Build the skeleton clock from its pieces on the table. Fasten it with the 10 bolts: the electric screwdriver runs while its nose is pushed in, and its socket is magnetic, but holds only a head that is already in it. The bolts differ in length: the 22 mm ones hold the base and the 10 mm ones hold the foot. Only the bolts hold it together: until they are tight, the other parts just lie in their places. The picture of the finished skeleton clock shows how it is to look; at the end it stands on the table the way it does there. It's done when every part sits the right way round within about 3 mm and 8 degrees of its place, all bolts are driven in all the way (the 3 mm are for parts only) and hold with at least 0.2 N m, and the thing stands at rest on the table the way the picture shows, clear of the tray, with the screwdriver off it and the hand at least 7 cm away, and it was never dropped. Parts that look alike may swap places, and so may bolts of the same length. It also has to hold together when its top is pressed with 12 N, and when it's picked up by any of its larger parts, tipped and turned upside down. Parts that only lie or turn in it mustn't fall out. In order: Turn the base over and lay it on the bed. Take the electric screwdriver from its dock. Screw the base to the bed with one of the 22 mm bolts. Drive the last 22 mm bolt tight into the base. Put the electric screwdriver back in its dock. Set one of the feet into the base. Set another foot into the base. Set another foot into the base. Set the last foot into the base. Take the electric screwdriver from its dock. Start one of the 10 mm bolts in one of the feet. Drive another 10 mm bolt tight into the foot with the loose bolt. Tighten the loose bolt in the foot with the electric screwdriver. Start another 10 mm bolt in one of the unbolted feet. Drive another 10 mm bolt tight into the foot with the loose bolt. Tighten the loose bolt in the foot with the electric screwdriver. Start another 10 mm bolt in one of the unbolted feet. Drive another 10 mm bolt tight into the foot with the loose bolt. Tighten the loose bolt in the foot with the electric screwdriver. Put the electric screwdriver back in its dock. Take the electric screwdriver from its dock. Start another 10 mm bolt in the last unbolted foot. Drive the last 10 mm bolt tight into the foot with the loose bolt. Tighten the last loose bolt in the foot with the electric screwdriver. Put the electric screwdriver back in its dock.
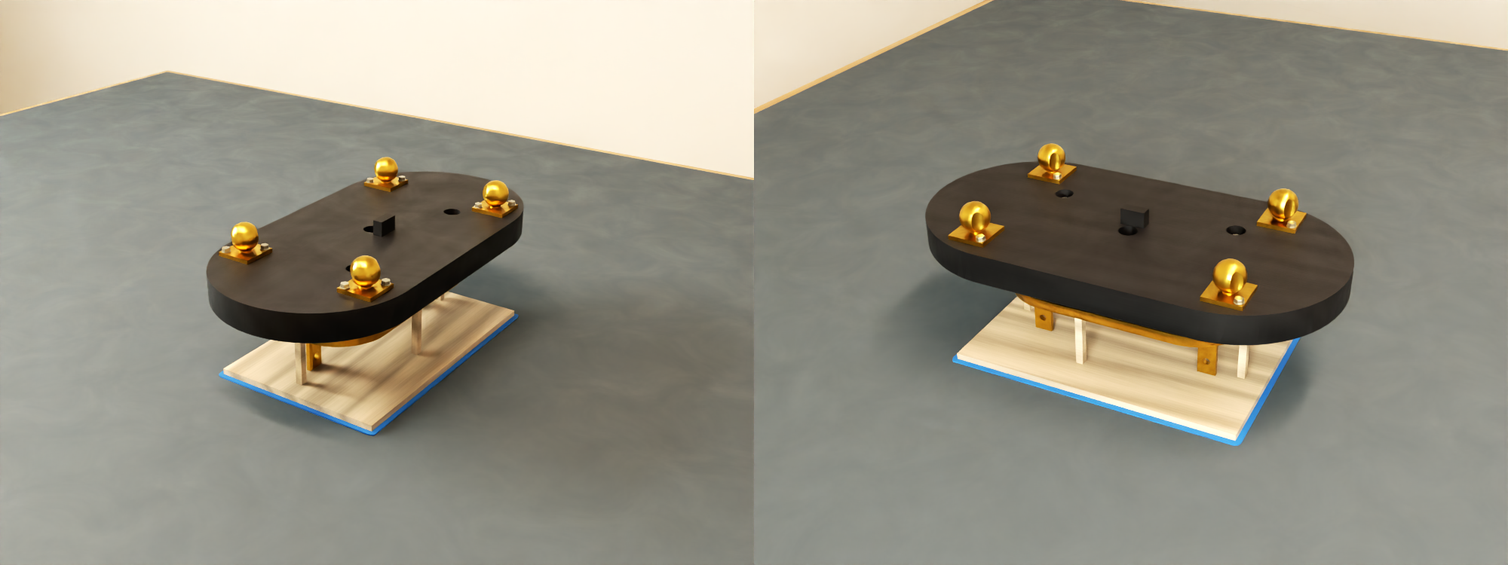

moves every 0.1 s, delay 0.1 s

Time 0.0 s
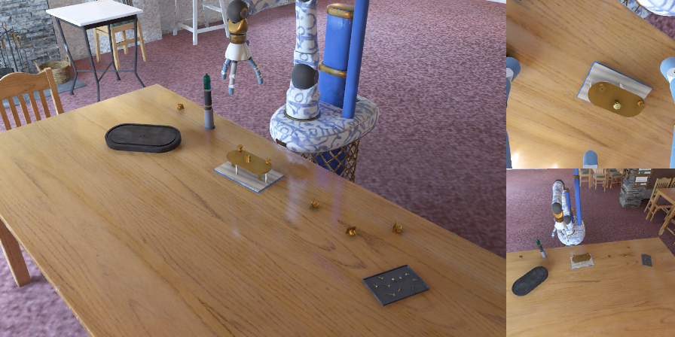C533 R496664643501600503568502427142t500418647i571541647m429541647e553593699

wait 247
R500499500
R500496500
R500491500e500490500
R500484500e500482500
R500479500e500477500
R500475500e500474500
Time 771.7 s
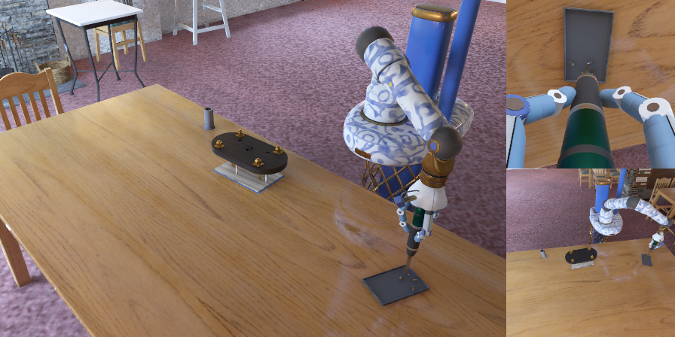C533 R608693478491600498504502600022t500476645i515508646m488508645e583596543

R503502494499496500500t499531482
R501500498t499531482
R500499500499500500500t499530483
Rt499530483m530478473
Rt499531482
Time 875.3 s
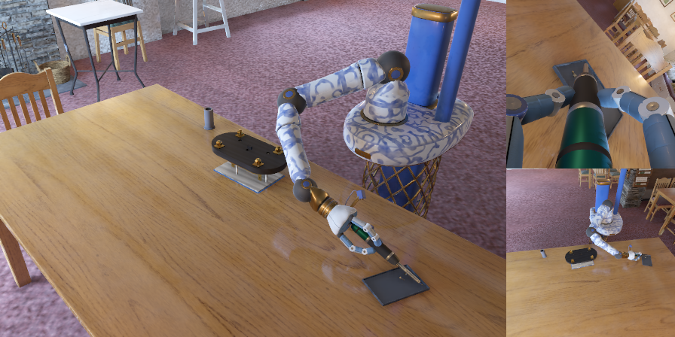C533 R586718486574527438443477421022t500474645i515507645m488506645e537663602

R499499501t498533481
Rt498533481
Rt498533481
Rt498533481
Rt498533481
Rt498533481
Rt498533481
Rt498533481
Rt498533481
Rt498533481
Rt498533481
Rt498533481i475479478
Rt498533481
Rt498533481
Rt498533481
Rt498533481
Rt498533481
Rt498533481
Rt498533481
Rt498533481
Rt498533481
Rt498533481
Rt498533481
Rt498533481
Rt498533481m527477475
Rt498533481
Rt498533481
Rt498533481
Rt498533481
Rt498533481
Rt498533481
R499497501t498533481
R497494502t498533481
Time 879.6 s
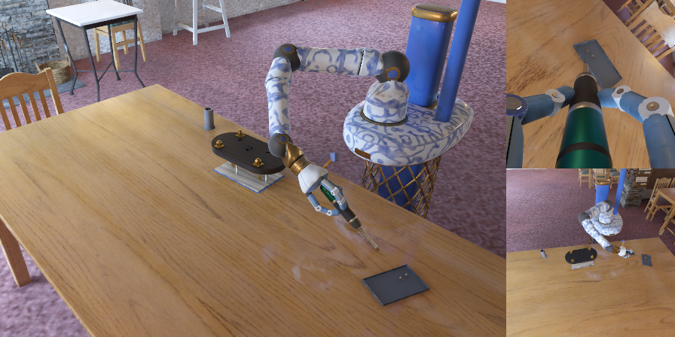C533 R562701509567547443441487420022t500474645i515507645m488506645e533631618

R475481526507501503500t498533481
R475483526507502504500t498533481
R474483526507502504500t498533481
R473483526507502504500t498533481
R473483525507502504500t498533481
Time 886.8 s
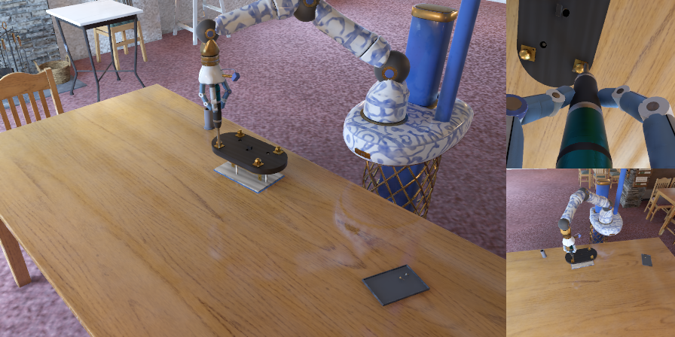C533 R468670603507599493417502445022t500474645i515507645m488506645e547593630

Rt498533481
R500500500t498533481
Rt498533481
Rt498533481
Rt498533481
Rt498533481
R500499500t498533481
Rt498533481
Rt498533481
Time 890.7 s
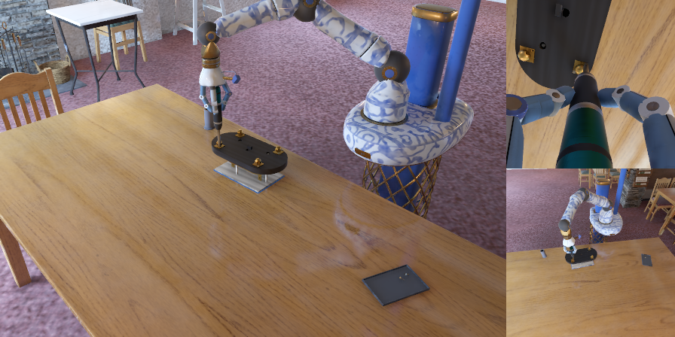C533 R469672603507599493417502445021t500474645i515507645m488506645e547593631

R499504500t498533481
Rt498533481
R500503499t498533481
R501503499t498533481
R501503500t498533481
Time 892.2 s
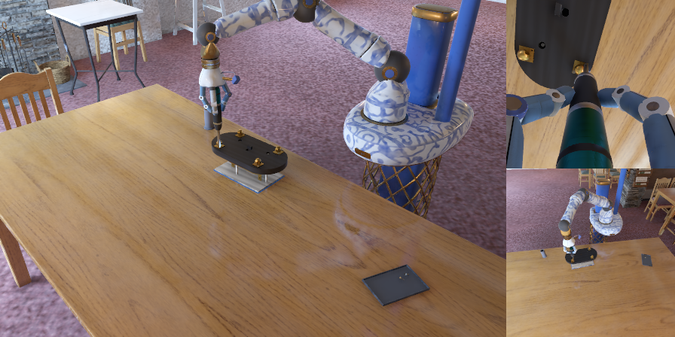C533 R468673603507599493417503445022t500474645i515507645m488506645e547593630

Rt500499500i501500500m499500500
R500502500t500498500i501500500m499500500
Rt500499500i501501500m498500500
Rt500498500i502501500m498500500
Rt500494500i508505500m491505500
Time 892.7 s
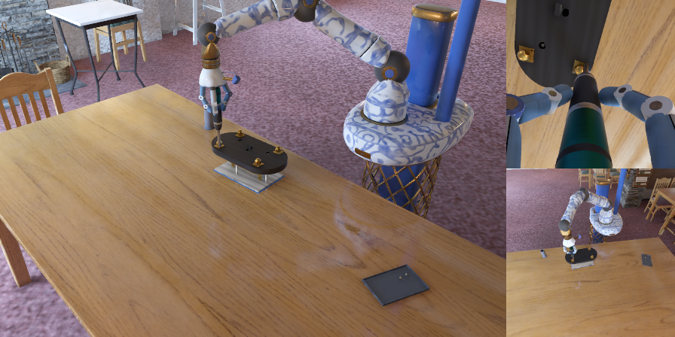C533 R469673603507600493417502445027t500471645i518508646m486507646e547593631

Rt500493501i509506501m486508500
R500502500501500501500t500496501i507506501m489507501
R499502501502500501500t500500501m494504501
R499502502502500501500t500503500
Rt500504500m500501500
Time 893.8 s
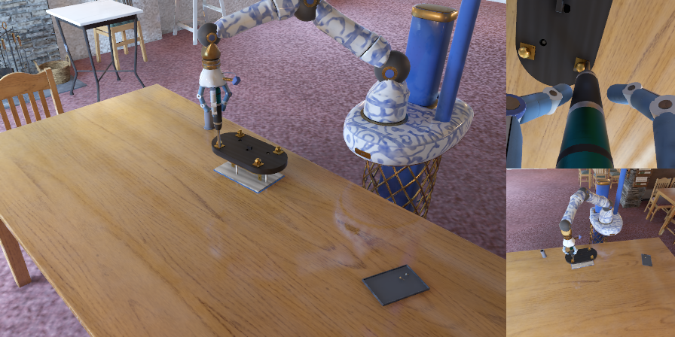C533 R468673604506600495417502445039t500471646i523513647m477513647e548592630

Ri496498500m504497500
Ri496498500m504497500
Ri496498500m504497500
Ri496497500m505498500
Ri496497500m505498500
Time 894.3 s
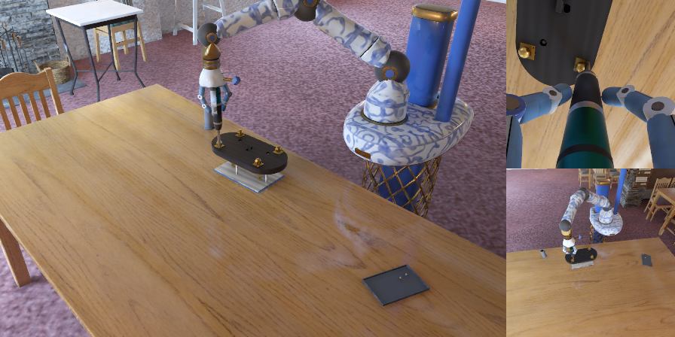C533 R468673604506600495417502445031t500470646i518511647m482510647e548592630

Ri500499500m505498500
Ri500500499m505497500
Rm505497500
Ri498499499m501499499
Rt500511496i485491492m514492491
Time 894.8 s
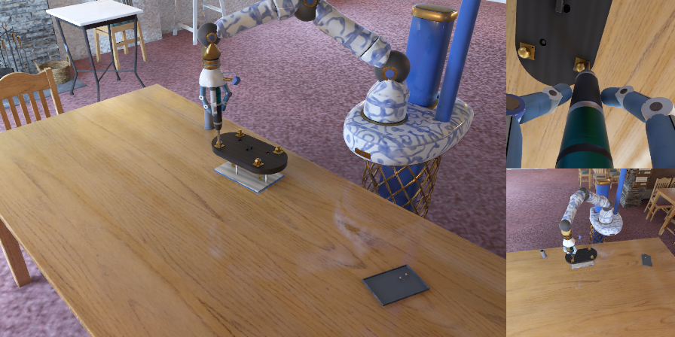C533 R468673604506600495417502445027t500470646i518510647m488507648e548592630

R501503500t500523490i471483481m527484478
R501504500t500532483i463478468m536479466
R500504501i464478469
R500505501i467477470
R500505500
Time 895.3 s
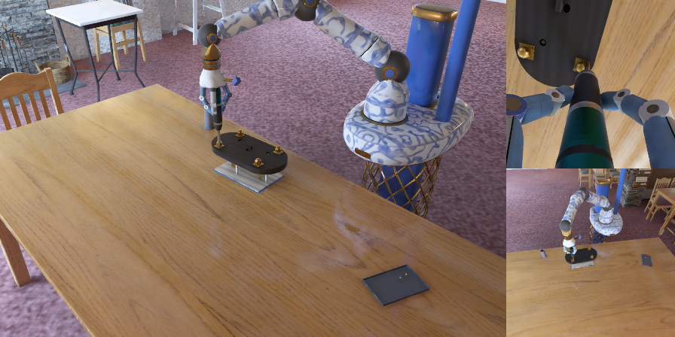C533 R468673604505600495417502445020t500474645i513510645m490506646e548592630

R500506500m534480468
R500506501
R501507500
hold
R500508500
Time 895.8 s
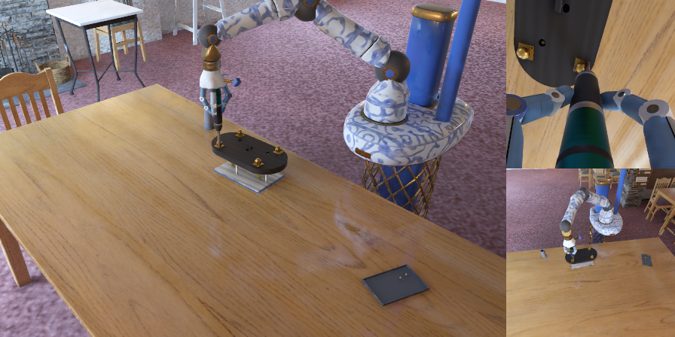C533 R468674603505600496417502445020t500474645i513510645m490506646e547593630

Ri468476470
R500508501
R500509501
hold
Ri466478470
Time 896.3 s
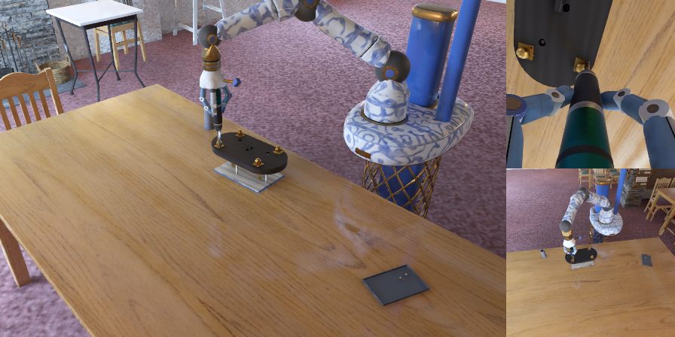C533 R468674603505600496417502445020t500474645i513510645m491506645e547593630

R500509501
hold
hold
R500510500
hold
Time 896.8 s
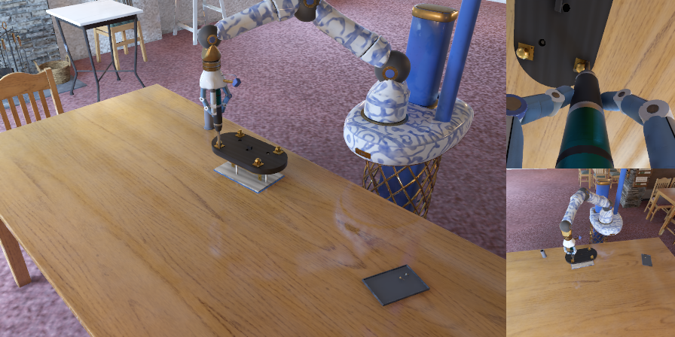C533 R468674604505600495417502445020t500474645i513510645m490506645e547593630

R500510501
hold
R500511501
R501512500500501499500
R501512500
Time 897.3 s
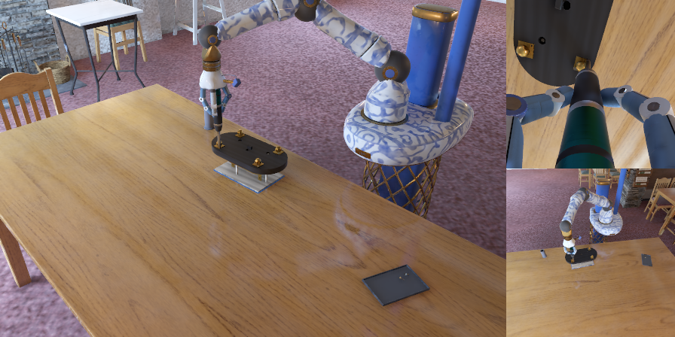C533 R468674604505600496417502444020t500474645i515510646m494508645e547593630

hold
hold
hold
hold
hold
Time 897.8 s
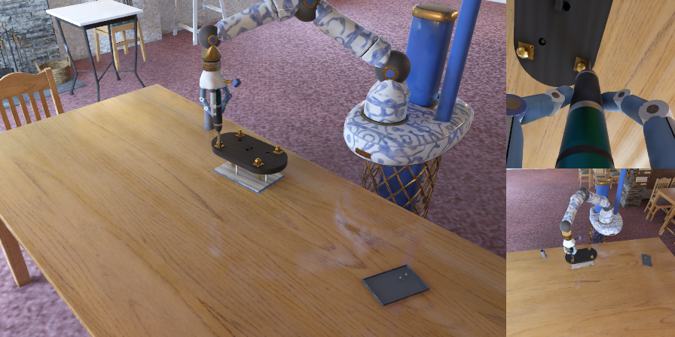C533 R468674604505600496416502445019t500474645i513511645m493507645e547593630

hold
hold
hold
hold
hold
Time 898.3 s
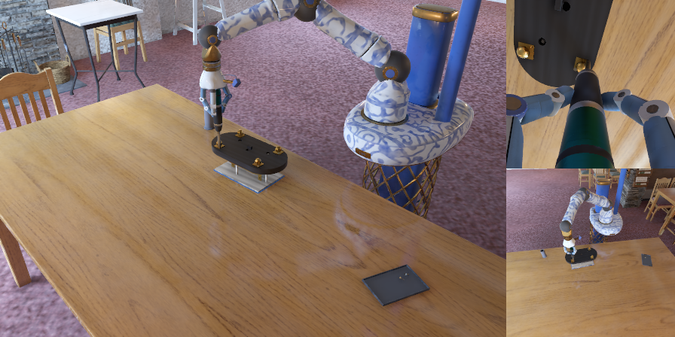C533 R468674604505600496416502445019t500474645i513511645m493507645e547593630

hold
hold
hold
hold
hold
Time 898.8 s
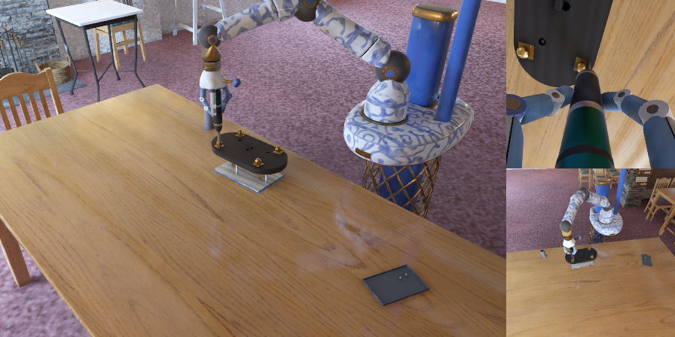C533 R468674604505600496416502445019t500474645i513511645m493507645e547593630

R501509500
R501507500
R501502500
R501497500
R501494500
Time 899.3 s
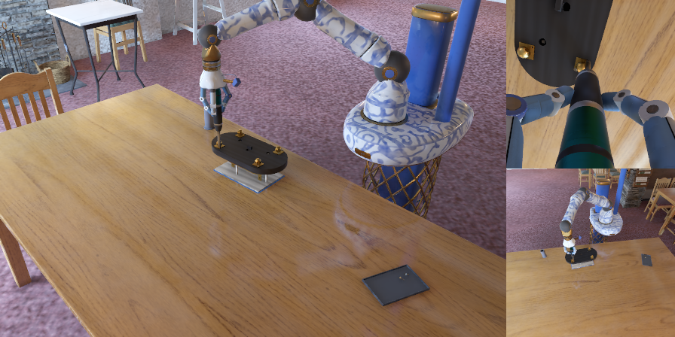C533 R468674604505600496416502445019t500474645i512511645m493507645e548592630

R501493500
R501487500
R501482500
R500485501
R500489501
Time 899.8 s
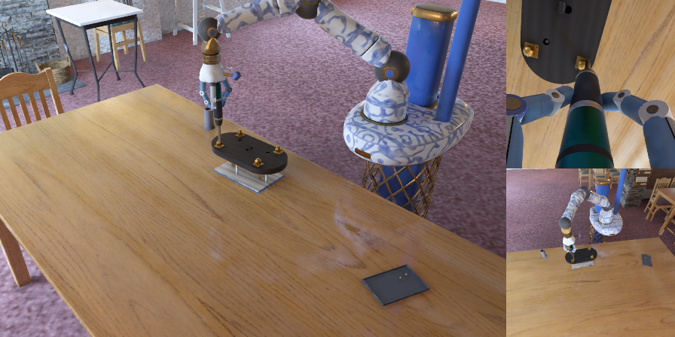C533 R468668604505600496416502445019t500474645i512511645m492507645e549590629

R501493500e500501502
hold
hold
R500499500
hold
hold
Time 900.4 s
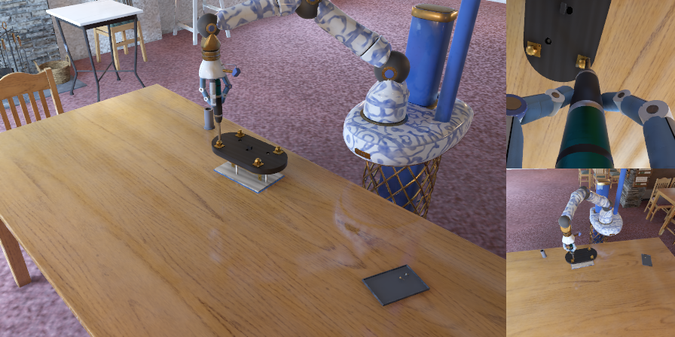C533 R468666604506600496416502445019t500474645i512511645m492507645e549590630

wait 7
R500497501
R500495502i468477470
R500495504m532480468
R500496507
R499500510500500501500
R499505511
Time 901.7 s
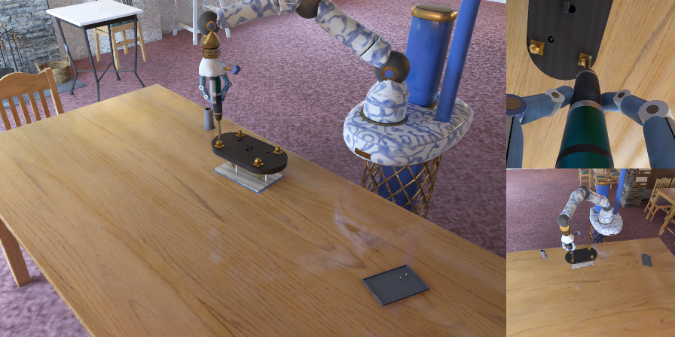C533 R468664606506600496416502445019t500474645i512511645m493507645e549590630

R500509510
R499509508501500500500
R499507505
R501506502
hold
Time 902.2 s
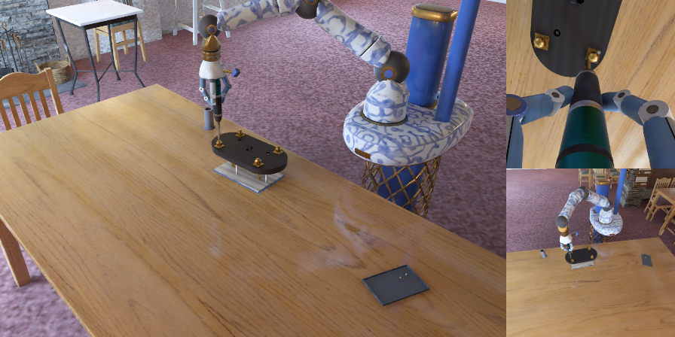C533 R468669611505600496416502445019t500474645i512511645m493507645e549591633

hold
hold
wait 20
R499500500
R499502500
R500504499
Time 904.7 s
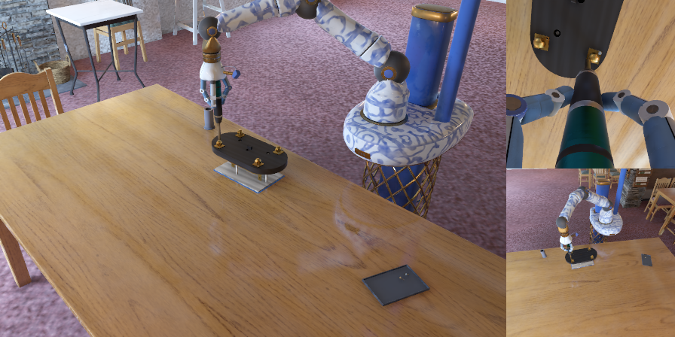C533 R468670611505600496416502445019t500474645i512511645m493507645e549592633

R500503499
R500502500
R500502500i468476471
R500503500
R500506500
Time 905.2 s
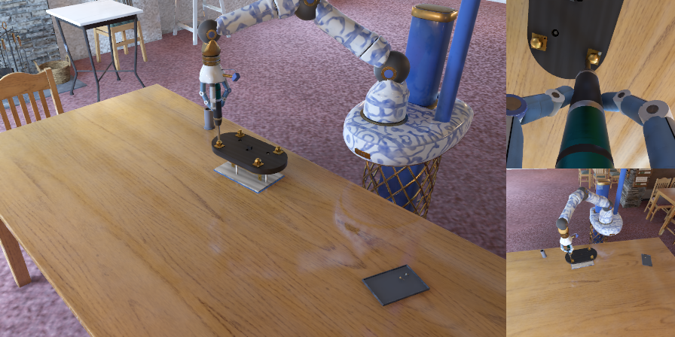C533 R467672611505600497416502445019t500474645i512511645m493507645e549592633

R500507501
R500506501
R500506500
R500507499i468476470
R500507500
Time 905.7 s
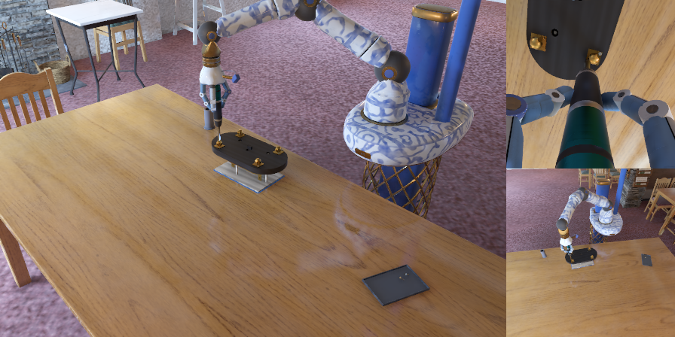C533 R467674611505600497416502445019t500474645i512510645m493507645e548593633

R501507500
hold
R499507500
R499508500
hold
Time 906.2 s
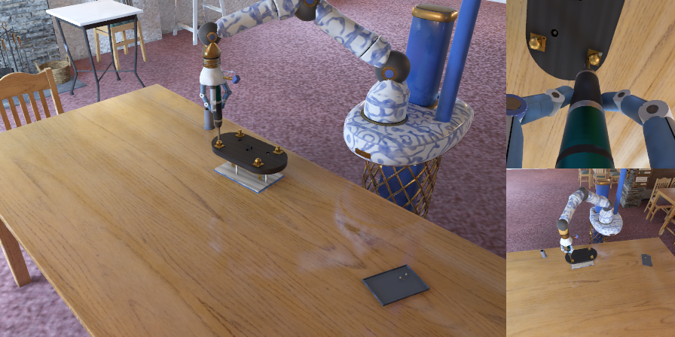C533 R467674611505600497416502445019t500474645i512510645m493507645e548593633

hold
R499509500i467478470m531479469
hold
R500509500
hold
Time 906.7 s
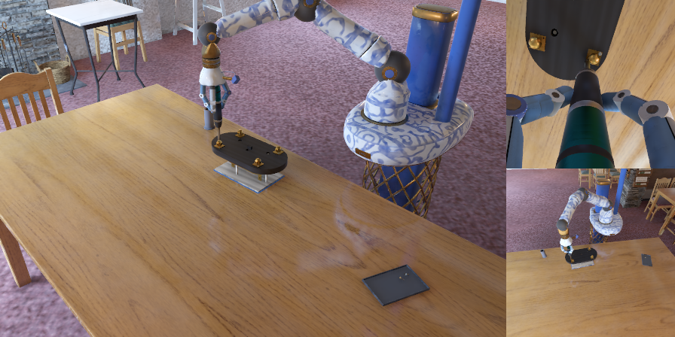C533 R467674611505600497416502445019t500474645i512511645m493507645e548594632

R500509500
hold
R500510500
hold
R500511500
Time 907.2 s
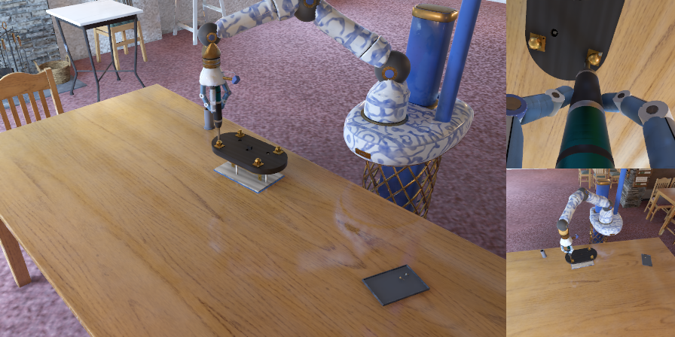C533 R467674611505600497416502445019t500474645i511511645m493507645e548593633

hold
R501512499499500500500
Rt500529485m524477471
Ri471477472
hold
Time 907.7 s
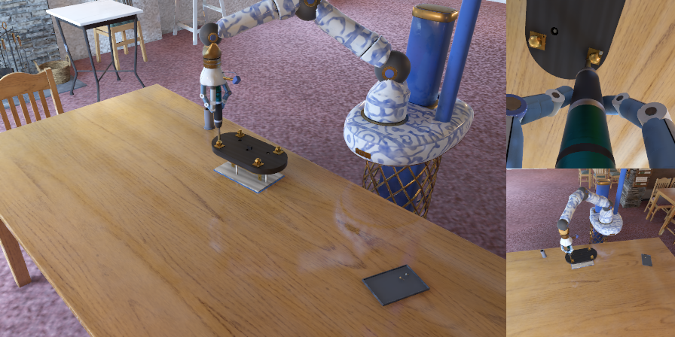C533 R467674611503600497417501445017t500474645i508511644m496508644e548593633

Rm528479470
hold
hold
hold
hold
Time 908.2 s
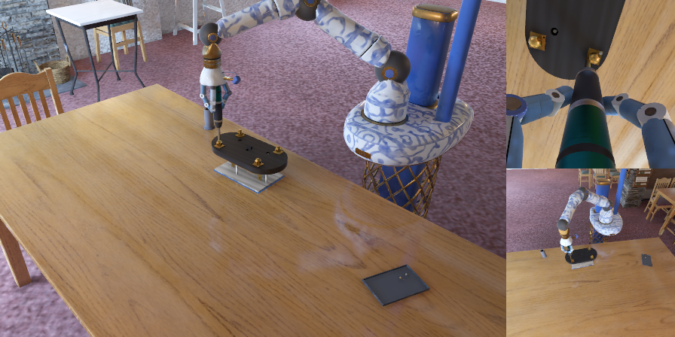C533 R467674611504600497416501445017t500474645i508511644m496508644e548593633

hold
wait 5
Rt500528486i472479474m527480472
R500509499t500514495i485488490m514489489
R500504499t500499500i500499500m501500500
R501501499i501500500m499500500
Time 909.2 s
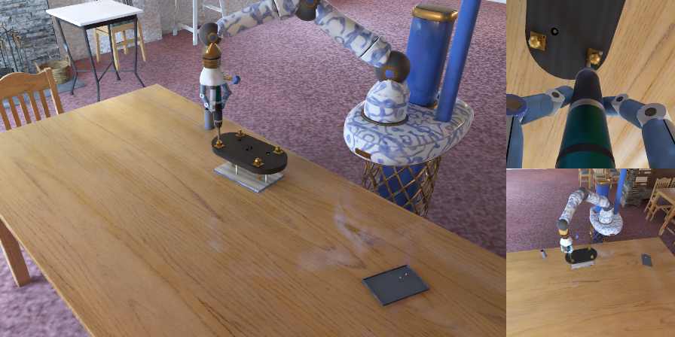C533 R467674611504600497416502445018t500473645i508512644m495508644e548593633

Rt500499500i502500500m499500500
Rt500499499i502500499m499500499
Rt500498499i503501499m498501499
Rt500493500i514504501m488505500
Rt500491501i517505502m479508501
